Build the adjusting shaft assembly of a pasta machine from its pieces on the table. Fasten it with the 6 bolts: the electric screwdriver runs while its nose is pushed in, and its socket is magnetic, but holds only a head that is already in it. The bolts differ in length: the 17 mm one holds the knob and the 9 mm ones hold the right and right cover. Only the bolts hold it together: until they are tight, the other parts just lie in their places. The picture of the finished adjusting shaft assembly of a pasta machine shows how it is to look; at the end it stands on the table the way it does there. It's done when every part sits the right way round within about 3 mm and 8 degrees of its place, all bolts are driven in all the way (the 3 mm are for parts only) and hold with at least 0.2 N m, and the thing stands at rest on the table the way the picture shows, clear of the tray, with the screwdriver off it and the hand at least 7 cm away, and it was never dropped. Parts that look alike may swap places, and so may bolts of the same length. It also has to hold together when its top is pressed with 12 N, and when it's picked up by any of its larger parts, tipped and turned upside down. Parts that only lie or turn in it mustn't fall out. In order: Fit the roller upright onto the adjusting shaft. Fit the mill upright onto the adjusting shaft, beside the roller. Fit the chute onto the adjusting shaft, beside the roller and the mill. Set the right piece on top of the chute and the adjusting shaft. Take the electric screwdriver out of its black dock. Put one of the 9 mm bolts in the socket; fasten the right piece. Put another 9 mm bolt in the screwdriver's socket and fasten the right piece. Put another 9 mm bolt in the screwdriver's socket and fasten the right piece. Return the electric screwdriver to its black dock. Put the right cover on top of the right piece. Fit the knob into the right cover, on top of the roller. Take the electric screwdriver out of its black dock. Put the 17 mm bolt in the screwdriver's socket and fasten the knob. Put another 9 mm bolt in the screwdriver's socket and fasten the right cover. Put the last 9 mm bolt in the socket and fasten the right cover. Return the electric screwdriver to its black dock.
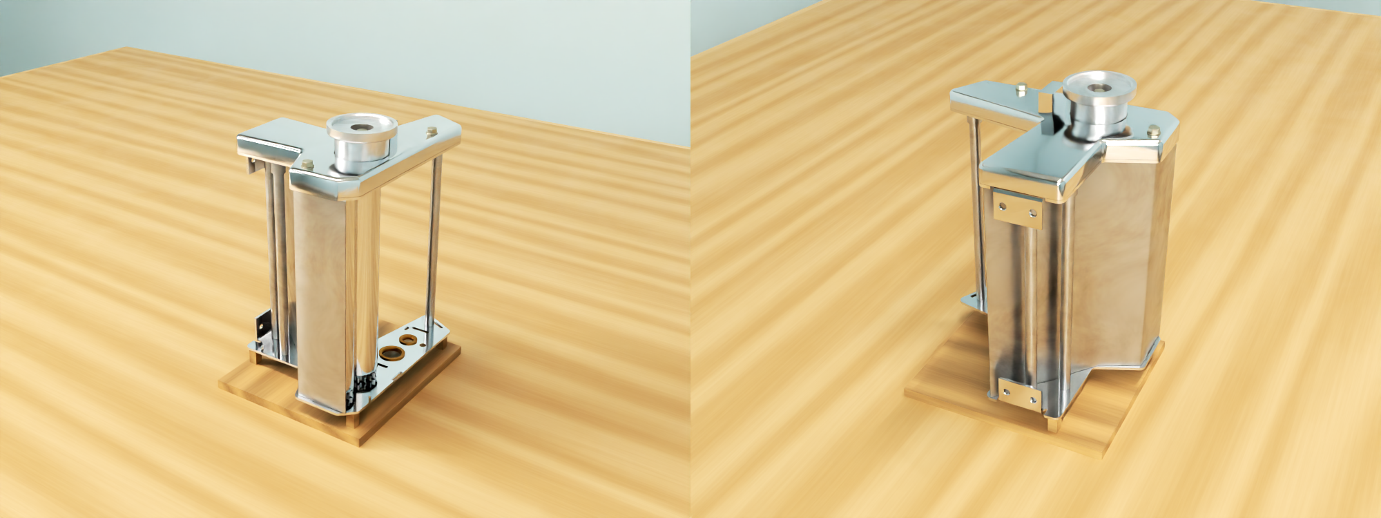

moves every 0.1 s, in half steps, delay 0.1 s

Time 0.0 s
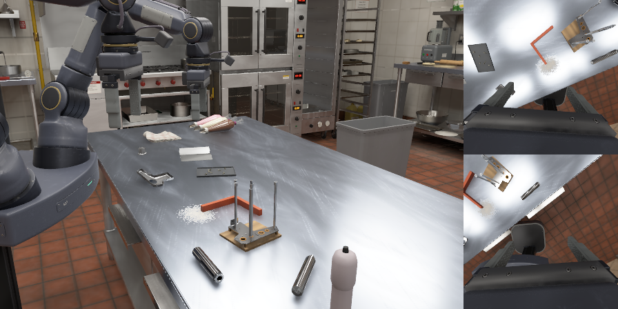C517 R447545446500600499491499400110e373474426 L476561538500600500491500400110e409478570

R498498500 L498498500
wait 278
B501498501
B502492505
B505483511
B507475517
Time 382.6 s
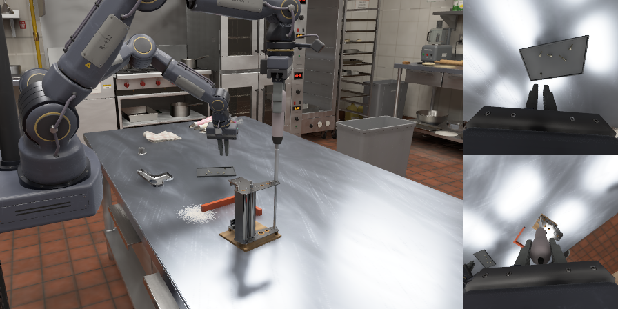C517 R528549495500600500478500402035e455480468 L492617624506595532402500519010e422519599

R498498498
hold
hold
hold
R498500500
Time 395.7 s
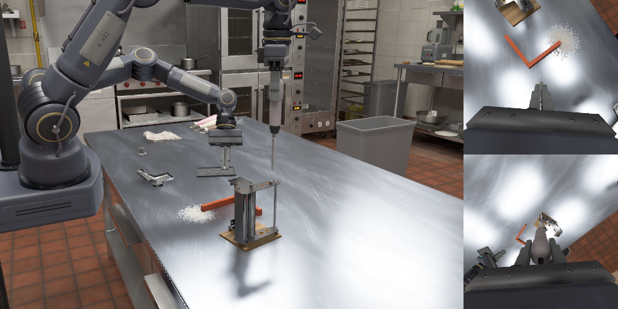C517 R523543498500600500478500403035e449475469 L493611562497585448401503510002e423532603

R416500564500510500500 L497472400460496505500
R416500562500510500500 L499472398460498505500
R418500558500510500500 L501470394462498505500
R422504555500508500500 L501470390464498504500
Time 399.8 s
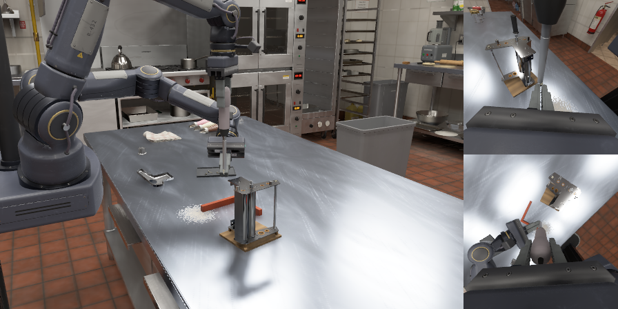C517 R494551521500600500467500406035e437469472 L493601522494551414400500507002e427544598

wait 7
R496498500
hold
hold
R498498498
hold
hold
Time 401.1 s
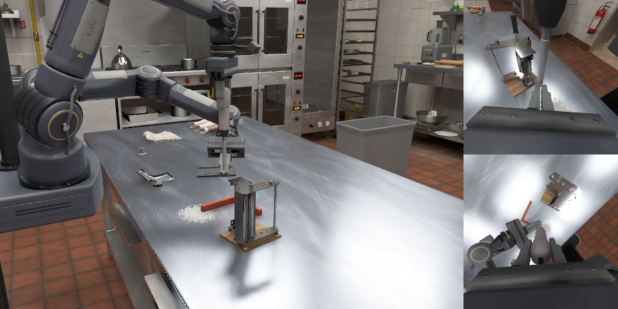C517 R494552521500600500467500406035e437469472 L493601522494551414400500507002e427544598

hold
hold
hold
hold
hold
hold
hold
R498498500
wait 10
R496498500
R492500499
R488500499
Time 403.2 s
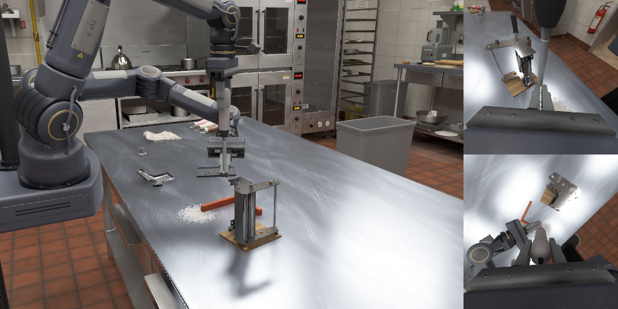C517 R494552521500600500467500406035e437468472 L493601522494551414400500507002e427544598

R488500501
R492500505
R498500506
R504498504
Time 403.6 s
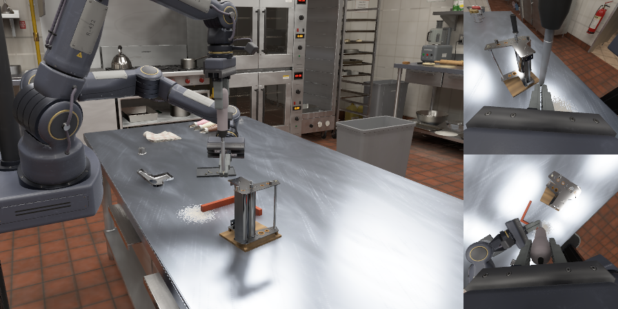C517 R493552521501600499467500406035e437468472 L493601522494551414400500507002e427544598

R506498502
R504498496
R500498494502502498500
R495498492
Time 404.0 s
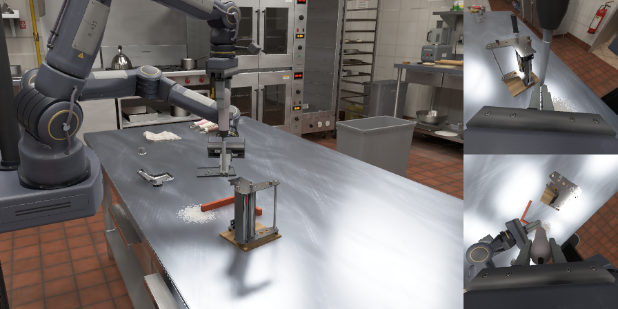C517 R494552521500600500467500406035e437469472 L494601522494551414400500506002e427544598

R494498496
R490498499
R494500502
R500500506
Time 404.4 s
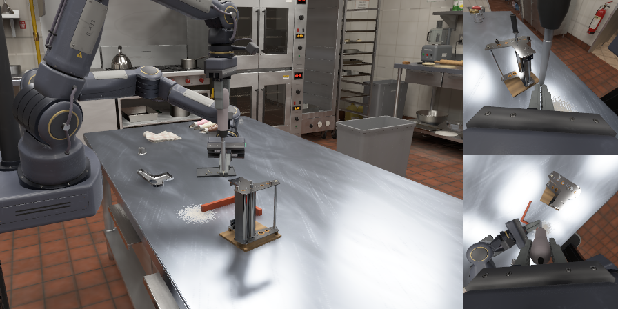C517 R493552521501600500466501406035e437468471 L493601522494551414400500507002e427544598

R504498504
R500498500500498500500
R496498498502474498500
R496498498502442498500
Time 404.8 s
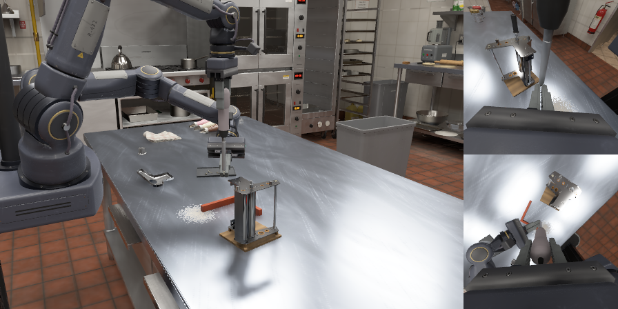C517 R493552521500600500468500405035e437469472 L494601522494551414400500506002e427544598

R496500500502418498500
R498500502502414500500
R498498502500410500500
R496496502500410500500
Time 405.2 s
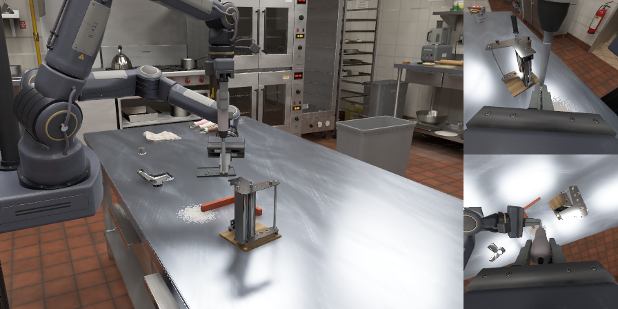C517 R493552521500600500524500403035e439469470 L493601522494551414400500506001e427544598

R496496500502412498500
R496498498502414500500
R498498500502444500500
R498498500502484500500
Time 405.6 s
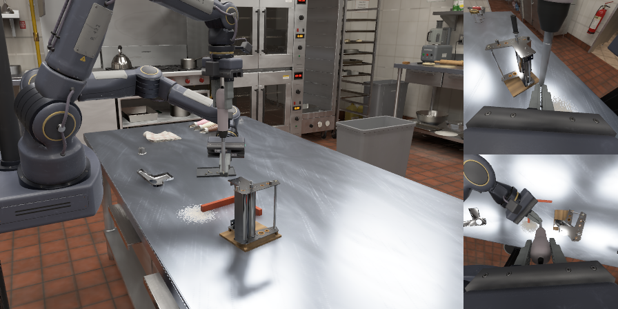C517 R493552521500600500575500434035e441470467 L493601522494551414400500507002e427544598

R498496500502514500500
R496496500502524500500
hold
R496498500502502500500
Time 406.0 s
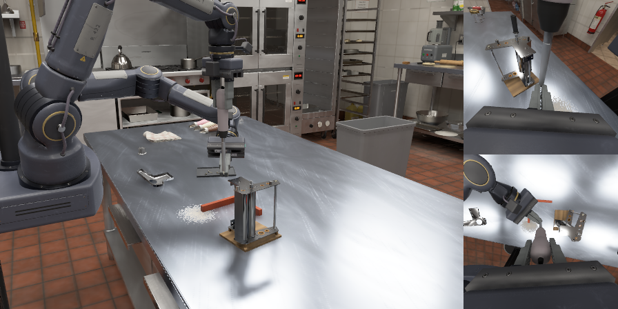C517 R493552521501600500569500428035e440470467 L493601522494551414400500507002e427544598

R498498500502494500500
hold
hold
hold
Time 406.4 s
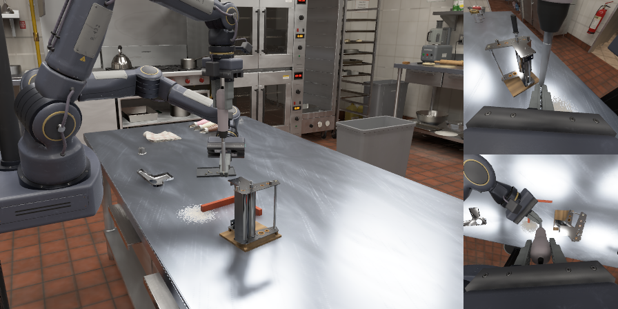C517 R493553521501600500571500430035e441470467 L493601522494551414400500506002e427544598

hold
hold
hold
hold
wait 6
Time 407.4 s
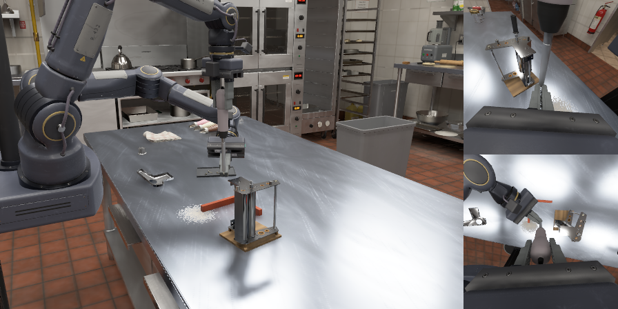C517 R493553521501600500571500430035e441470467 L493601522494551414400500507002e427544598

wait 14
L498498498502500500515
L498500498502500500508
R498496500 L498500498500500500500
L498500500
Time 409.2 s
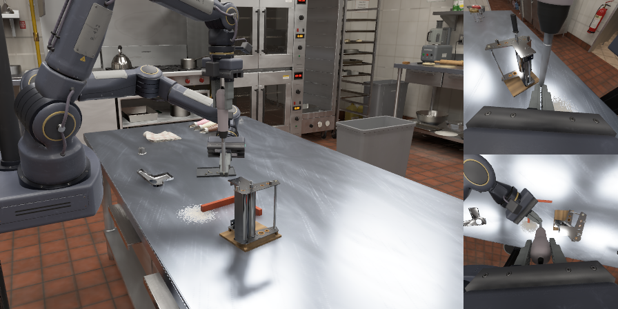C517 R493553521501600500571500430035e441470467 L494601522494552415400500507002e427544598

hold
hold
R498492498 L498496506
R498470496 L498490526504496502500
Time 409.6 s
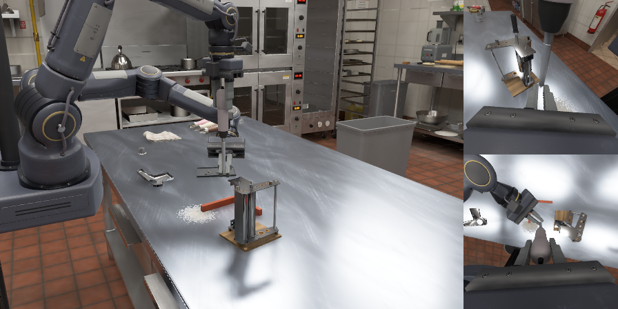C517 R493553521501600501571500430035e441470466 L494601522494551414400500507010e427544598

R500446494 L495488550509492507500
R501434486 L493496569515486513505
R508438471 L489508577519480519500
R517454449 L489512577521476521500
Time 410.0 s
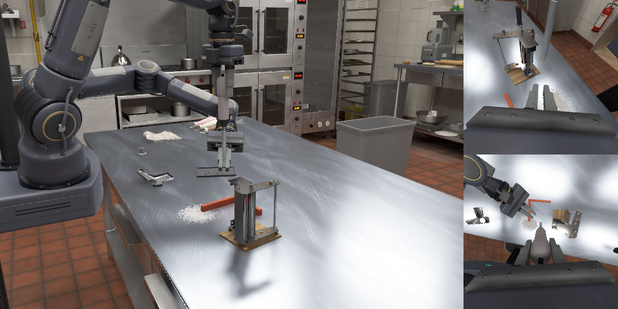C517 R494543519500600501571500430035e439469465 L493600533497557418400493499010e425540602

R523474432498500500500 L491514571523476518500
R527490424 L491516569523474518497
R527502426 L490518565521472519500
R520516443500500500500 L490518563521472517500
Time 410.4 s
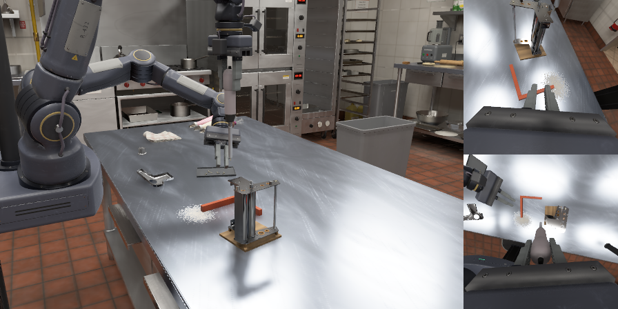C517 R499538505500600500571500430035e436468459 L492603548503570428404481478015e421531606

R514526463 L492516561521472515500
R505534482 L492516561521470515500
R501536492 L490516561519468515500e486472505
R498520498 L490514557519468513500
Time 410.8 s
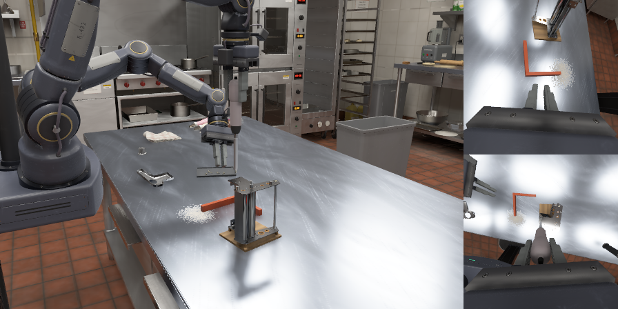C517 R502545498500600500571500430035e437468456 L490607560508580440414476456012e417524608

L490516559519466511500
R496496500 L492514559519466509500
L492514557519466509500
L492512559518466507500
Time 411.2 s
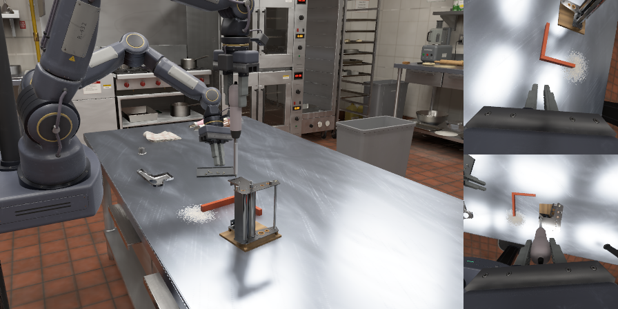C517 R502547498500600500571500430035e437469456 L489611574515588456431478431012e414516608

L492514559516464505500
L492514561514464503500
L492514563516464503500
L492512563516464501500
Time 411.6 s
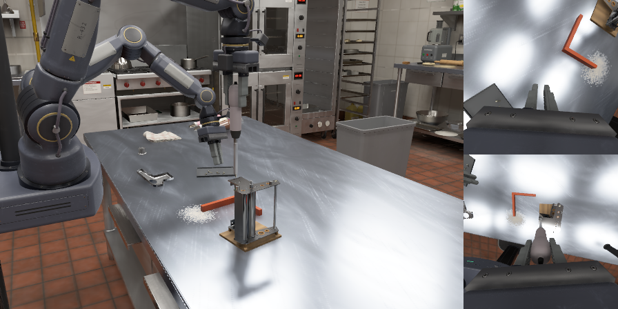C517 R502547498500600500571500430035e437469456 L488614585521593469449483416012e413512607

L490512565514462501500
L489514569514462499500
L489516573514464497500
L491516571512466495500
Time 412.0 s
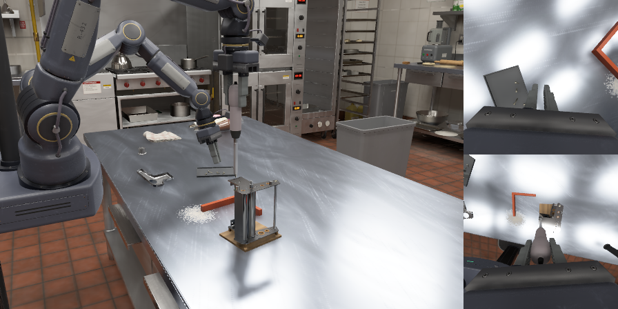C517 R502547498500600500571500430035e437469456 L486617600528595487477494403012e413507604

L493520569510470495500
L496526554508476495500
L500526536506484498500
L501516516
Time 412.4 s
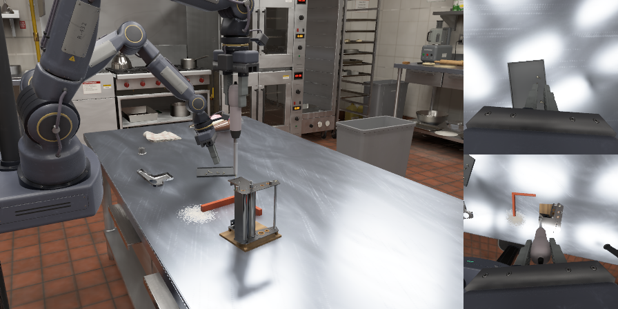C517 R502547498500600500571500430035e437469456 L486622611532595497493499400012e413508604

hold
hold
hold
hold
hold
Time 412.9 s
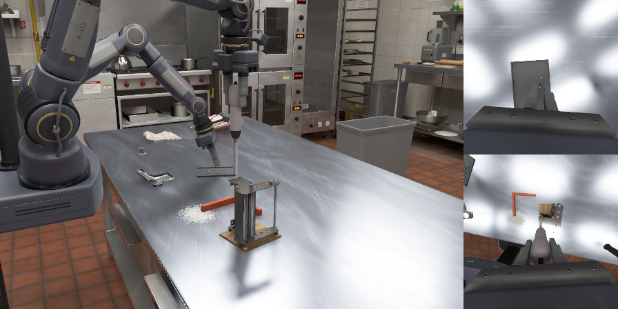C517 R502547498500600500571500430035e437469456 L486623612532595498495500400012e414510604

hold
hold
hold
hold
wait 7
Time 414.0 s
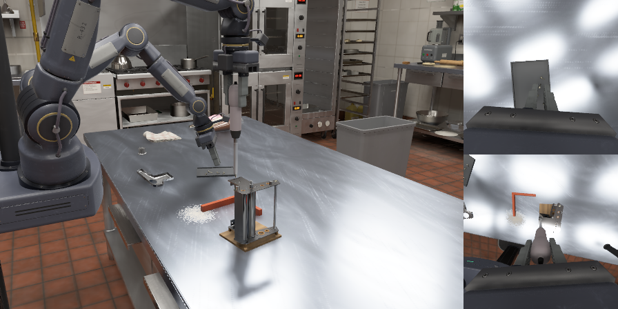C517 R502547498500600500571500430035e437469456 L486623612532595498494500400012e414510604

hold
hold
hold
hold
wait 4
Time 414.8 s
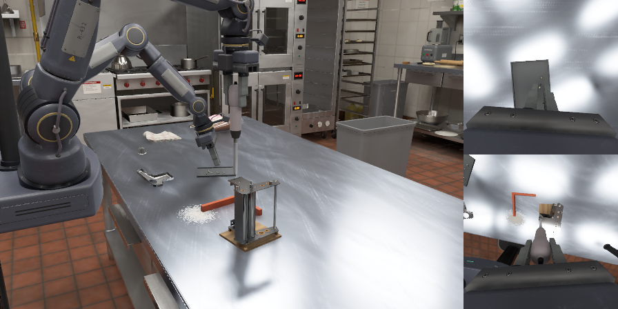C517 R502547498500600500571500430035e437469456 L486623612532595498494500400012e414510604

hold
hold
hold
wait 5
R498498498
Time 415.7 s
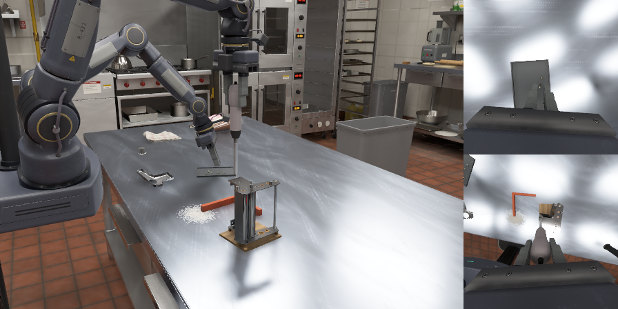C517 R502547498500600500571500430035e437469456 L486623612532595498494500400012e414510604

R498500498
hold
R496500500
R496500500
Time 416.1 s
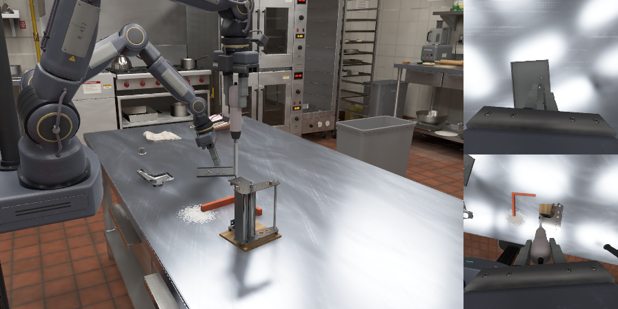C517 R502547498500600500571500430035e437469456 L486623612532595498494500400012e414510604

hold
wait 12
R498498498
R498500498
R498502498
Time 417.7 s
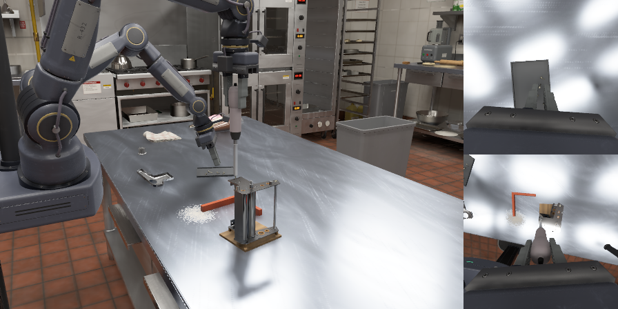C517 R502548498500600500571500430035e437469456 L486623612532595498494500400012e414510604

hold
R498500500
R500500500
hold
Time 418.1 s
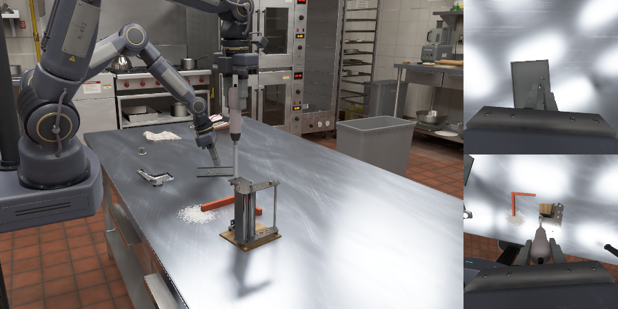C517 R502548498500600500571500430035e438469456 L486623612532595498494500400012e414510604

R500500500
R496498500
R494498500
R494498498
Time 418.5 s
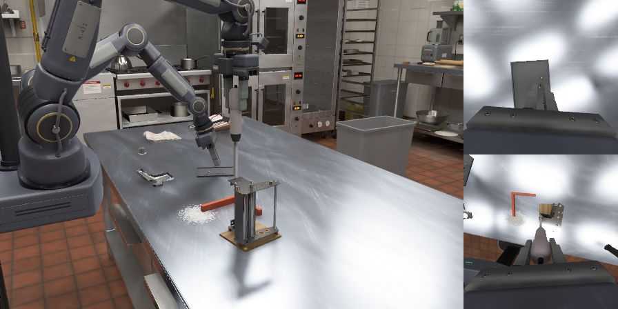C517 R502549498500600500571500430035e438469457 L486623612532595498494500400012e414510604

R498498496
R500498496
R502500498
R500500502
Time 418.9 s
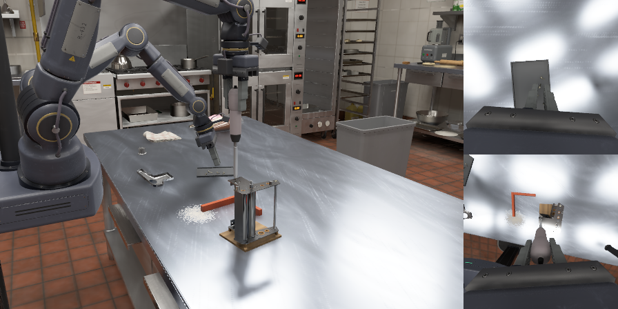C517 R502549498500600501571500430035e438469456 L486623612532595498494500400012e414510604

R498500504
R494498502
R494498498
R496500494
